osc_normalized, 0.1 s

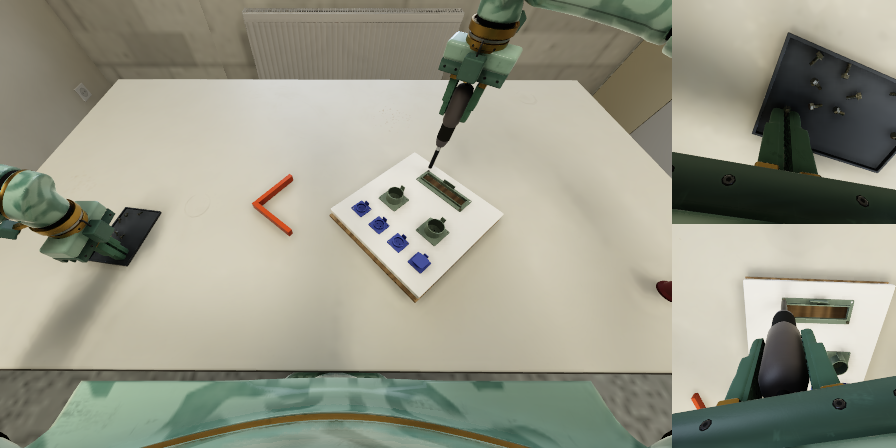R 634 -245 209, 0 0 -100, -57 -82 0, 34. L 406 486 15, 0 0 -100, 100 0 0, 3. Base. Head 0 58. Camera 172 0 511, 53 0 -85, 0 -100 0

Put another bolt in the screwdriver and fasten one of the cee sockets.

[0.000, 0.000, 0.000, 0.000, 0.000, 0.000, 1.00, -0.003, 0.003, 0.000, 0.000, 0.000, 0.000, 0.88, 0.000, 0.000, 0.000, 0.000, 0.000]
